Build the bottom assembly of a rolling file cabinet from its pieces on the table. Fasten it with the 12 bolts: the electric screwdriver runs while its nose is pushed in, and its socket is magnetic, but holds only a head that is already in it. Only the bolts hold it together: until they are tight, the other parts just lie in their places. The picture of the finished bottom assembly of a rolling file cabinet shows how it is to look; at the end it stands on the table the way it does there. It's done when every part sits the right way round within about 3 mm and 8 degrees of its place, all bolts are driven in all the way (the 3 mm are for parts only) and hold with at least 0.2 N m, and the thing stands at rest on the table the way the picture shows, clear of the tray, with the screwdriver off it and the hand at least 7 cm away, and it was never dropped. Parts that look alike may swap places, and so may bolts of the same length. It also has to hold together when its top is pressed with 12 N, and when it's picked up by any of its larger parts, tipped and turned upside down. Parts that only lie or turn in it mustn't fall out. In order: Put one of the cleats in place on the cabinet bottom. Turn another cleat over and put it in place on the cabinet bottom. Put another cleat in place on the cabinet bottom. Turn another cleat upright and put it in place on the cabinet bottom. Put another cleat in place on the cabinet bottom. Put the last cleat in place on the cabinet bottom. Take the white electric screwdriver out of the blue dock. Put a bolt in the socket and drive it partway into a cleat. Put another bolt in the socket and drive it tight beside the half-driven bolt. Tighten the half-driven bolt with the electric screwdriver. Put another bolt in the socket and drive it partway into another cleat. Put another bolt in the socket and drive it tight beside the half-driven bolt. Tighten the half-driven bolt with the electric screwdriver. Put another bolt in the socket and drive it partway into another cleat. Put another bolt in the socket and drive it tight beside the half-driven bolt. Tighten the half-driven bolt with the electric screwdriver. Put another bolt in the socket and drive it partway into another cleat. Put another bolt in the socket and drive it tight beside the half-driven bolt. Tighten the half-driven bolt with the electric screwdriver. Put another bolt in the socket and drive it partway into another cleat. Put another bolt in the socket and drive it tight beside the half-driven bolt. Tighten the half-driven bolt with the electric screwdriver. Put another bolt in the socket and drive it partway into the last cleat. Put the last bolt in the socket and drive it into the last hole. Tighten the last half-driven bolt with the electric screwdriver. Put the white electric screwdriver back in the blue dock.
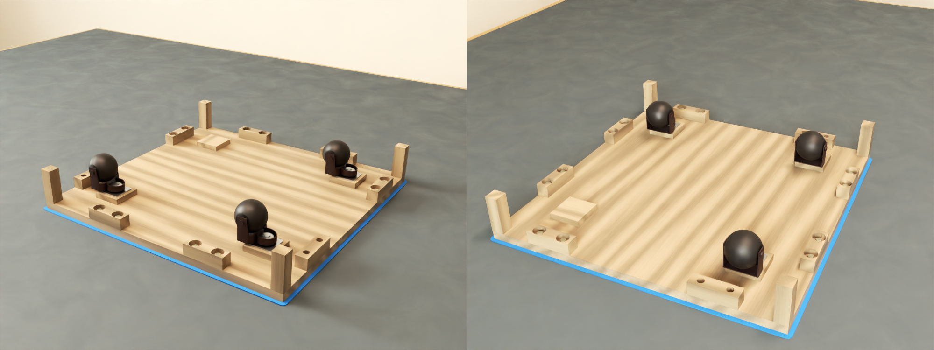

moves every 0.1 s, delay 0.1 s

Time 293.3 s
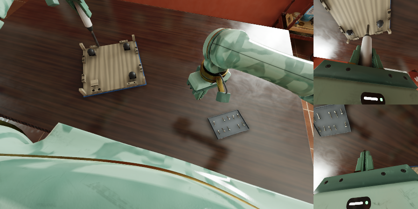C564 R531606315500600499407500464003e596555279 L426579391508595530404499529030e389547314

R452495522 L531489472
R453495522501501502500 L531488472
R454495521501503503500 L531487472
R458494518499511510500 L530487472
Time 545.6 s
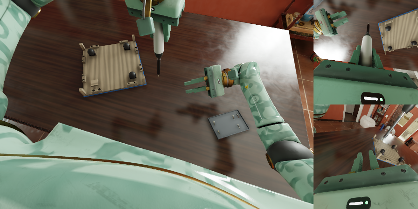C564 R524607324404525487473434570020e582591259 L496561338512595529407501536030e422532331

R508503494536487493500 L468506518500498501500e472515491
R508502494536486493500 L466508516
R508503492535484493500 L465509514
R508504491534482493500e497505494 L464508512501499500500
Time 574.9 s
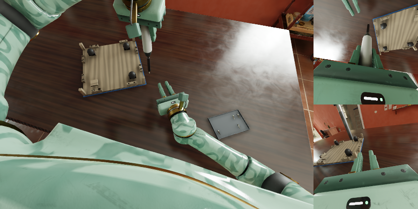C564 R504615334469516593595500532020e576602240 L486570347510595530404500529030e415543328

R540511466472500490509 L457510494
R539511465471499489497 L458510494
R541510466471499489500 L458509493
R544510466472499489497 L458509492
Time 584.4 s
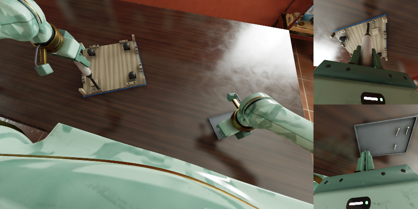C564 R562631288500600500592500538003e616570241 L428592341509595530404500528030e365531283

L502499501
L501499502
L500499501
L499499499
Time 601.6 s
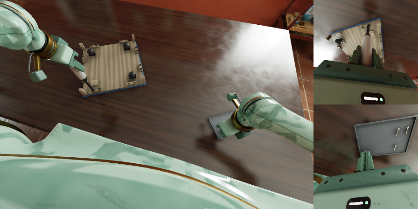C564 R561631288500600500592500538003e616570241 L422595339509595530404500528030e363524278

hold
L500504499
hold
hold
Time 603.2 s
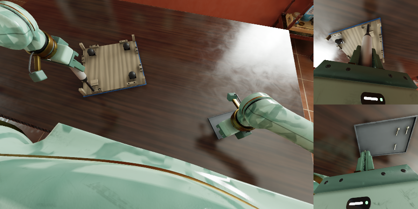C564 R561631288500600500592500538003e616570241 L422596339509595530404500528030e363525279

L500502500
hold
L500503499
hold
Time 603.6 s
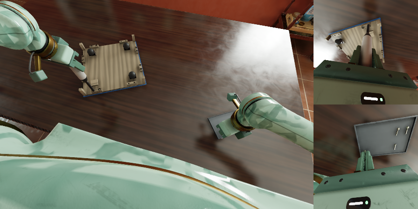C564 R561631288500600500592500538003e616570241 L422596339509595530404500528030e363525279

L499503499
hold
hold
L500503499
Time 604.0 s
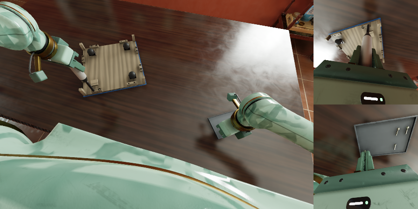C564 R561631288500600500592500538003e616570241 L422596339509595530404500528030e363525279

hold
hold
L500503499
hold
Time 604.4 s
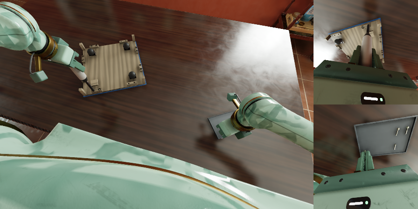C564 R561631288500600500592500538003e616570241 L422596339508595530404500527030e363525279

L500504499
hold
L500503499
hold
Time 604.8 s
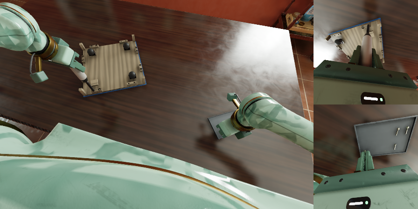C564 R561631288500600500592500538003e616570241 L422596339509595530404500528030e363525279

hold
hold
hold
L500504499
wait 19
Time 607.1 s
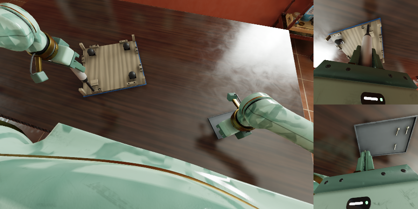C564 R561631288500600500592500538003e616570241 L422596339508595530404500528030e363525279

hold
hold
hold
hold
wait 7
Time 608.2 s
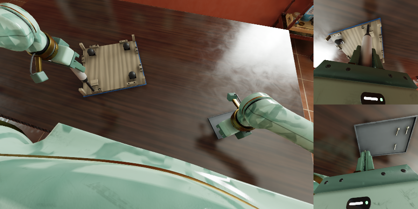C564 R561631288500600500592500538003e616570241 L422596339508595530404500528030e363525279

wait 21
R499499500 L499502499
R496496502502500500500 L499495499
R492491505505500502500 L500485499
R485489510512500504500 L502473499
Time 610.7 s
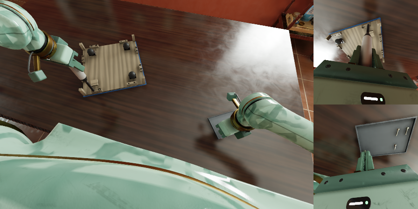C564 R560630288499600502592500538003e616570241 L422595338509595530404500528030e363524278

R479489514518501506500 L507460500
R473490518523501508500 L519461504
R470490522527501509500 L532467510
R468491524528501510500 L540478515
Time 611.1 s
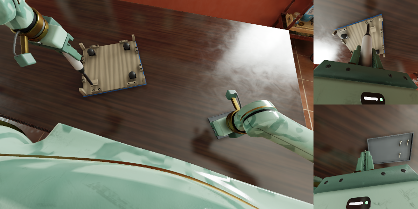C564 R551625295490595529593498537003e616573239 L428580340508595530404500528029e363525280

R468491524529501510500 L543485519
R467491525529501511500 L546488518
R466491525529501511500 L549489515
R466490525529501511500 L551492508
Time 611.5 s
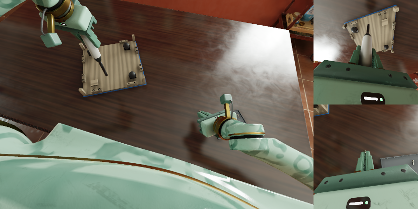C564 R537622305479574564594498534003e611582232 L446574347508595529404500528030e377546301

R465489524529501511500 L552494502501501499500
R465489523529501510500 L552493495
R465489522528501510500 L551490490
R468489522527500510500 L550490486e543490526
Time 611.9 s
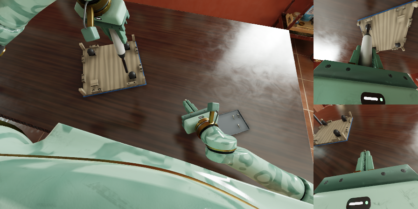C564 R523617316472539588595498532003e600593227 L468572347509595530404500529030e395548318

R471491521524500509500 L548492483
R476494516519499507500 L546493481
R481496511513499505500 L545493479e543487515
R488497506508500503500 L543493476
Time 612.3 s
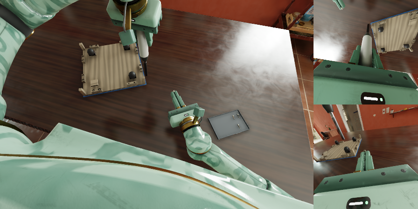C564 R512614324469507595595499532003e584602224 L488569340509595530404500529030e413542328

R495498503505500502500 L541494473
R498499501 L536494475
L530494478e533489504
L520495485
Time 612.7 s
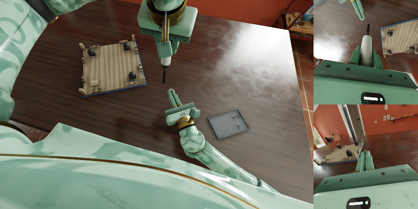C564 R509614326468500595595500532003e579604225 L504567330509595530404500529030e431535332

L512497492
L505497497
hold
L500499499
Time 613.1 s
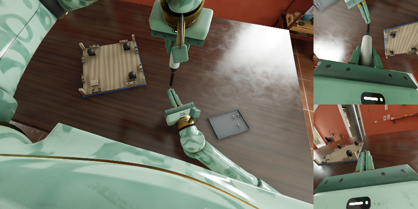C564 R509613326468500595595500532003e579604225 L509565327509595530404500529030e438533332

hold
hold
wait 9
L500503500
L500510500
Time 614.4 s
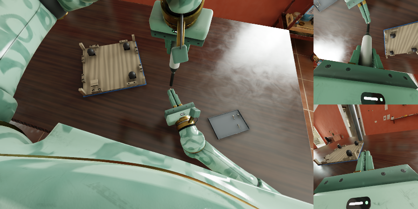C564 R509613326468500595595500532003e579604225 L509566327509595530404500529030e438533332

L500514499
L501513499
L501510499
L500507499
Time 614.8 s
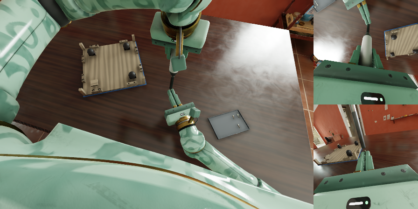C564 R509613326468500595595500532003e579604225 L510571327509595530404500529030e438537332

L499504500e499509499
L499504500
R500498500500500500509 L500505499
R500498500501500500500 L500506500
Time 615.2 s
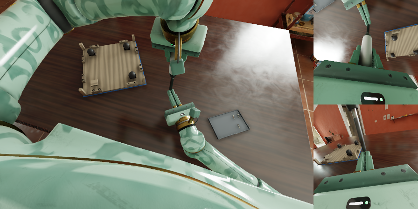C564 R509614326468501595595500532003e579604225 L509574327510595530404500529030e438541331

R500497500 L500505500
hold
L500502498
hold
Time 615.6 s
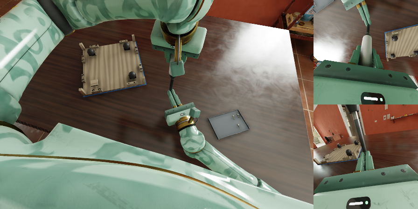C564 R509614326468501595595499532003e579604225 L510575327510595530404501529030e438542331

L501499499
L500497500
L500497500
hold
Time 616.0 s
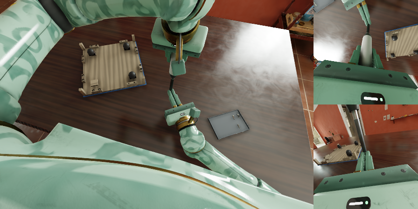C564 R509613326468500595595499532003e579604225 L510574327509595530404500529030e438541331

hold
hold
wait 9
R500499499500500500518
hold
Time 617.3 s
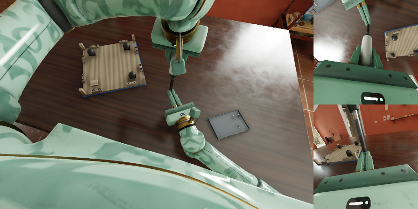C564 R509613326468500595595499532002e579604225 L510574327509595530404500529030e438540332

hold
hold
hold
R502501493 L499493500
R506502484499500500500 L499487500
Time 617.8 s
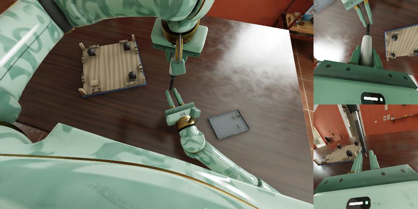C564 R509613326468500595595500532020e579604225 L510574327509595530404500529030e438541331

R516505479493500499500 L494487506500501500500
R527508479486501497500 L487493515500502500500
R535510482479501496500 L482501522500503500500e479515497
R541512486474501495500 L480507525500503500500
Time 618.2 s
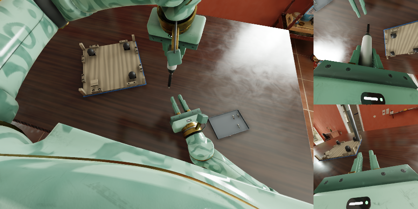C564 R516615318469510594595501531020e586601219 L507570331510595530405500531030e435538332

R546512488470501494497 L479509527500503500500
R548512488468501493496 L477510529500503500500
R549512488466502493509 L475510530501503500500e478525491
R549511489466503492497 L473511531501503501500
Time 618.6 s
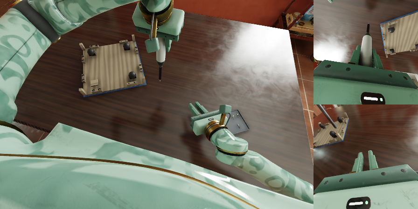C564 R535620313473549583596506528016e606588222 L498574342512595529406501535030e425548329

R550509490466503492497 L474512531500504501500
R551507490466503491497 L476512531500504500500
R551507489466504491500 L476513531500503500500
R551507489466504491500 L475510530501503500500e490518489
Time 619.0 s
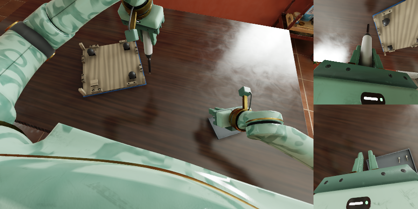C564 R556624308484585550598507521016e618572232 L487579355513595528409500541030e417557324

R547505490469504491497 L477508527501503500500
R539502491475503492500 L482507521500502500500
R528502493482503494500 L488505516500502500500
R516501496490502496500 L494501509
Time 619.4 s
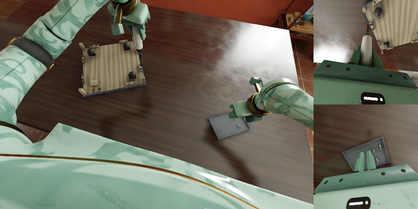C564 R575627304496599511599502514008e620564240 L478584367514595528410500544030e413563321

R507500498495501498500 L497498504
hold
R501499500 L500498500
hold
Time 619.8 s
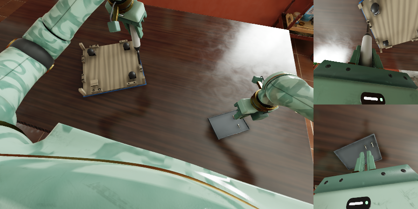C564 R579628303499600501599501512008e620563243 L476584370514595528411500545030e413564320

hold
R500500500
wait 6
R500503500500499500500
R501509501500496500500
